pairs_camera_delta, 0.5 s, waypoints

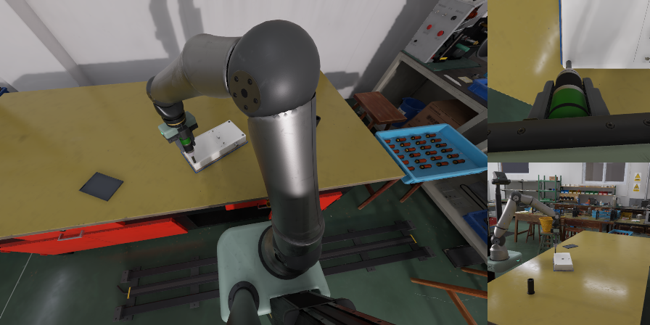R -214 -65 618, 0 56 83, 73 -57 38, 37. Base. Camera 642, 0 -55 -83

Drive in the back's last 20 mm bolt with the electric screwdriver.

position x=+0 y=+2 z=+3 rotation rx=+0.1 ry=+0.0 rz=+0.0 grip=-36 | base forward=+0 left=+0 turn_left=+0.0
